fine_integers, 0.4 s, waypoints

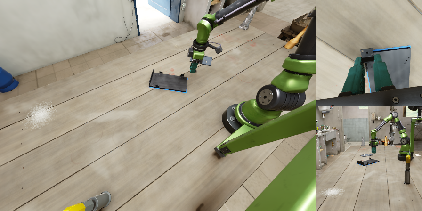R 358 20 91, -1 -1 -100, -75 66 0, 20. Camera 37 463 531, 43 -28 -85, -55 -84 0
35794,2033,9150,12852,-28588,57,2014

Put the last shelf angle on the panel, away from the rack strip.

34525,5879,8978,18958,-25011,-26,1225
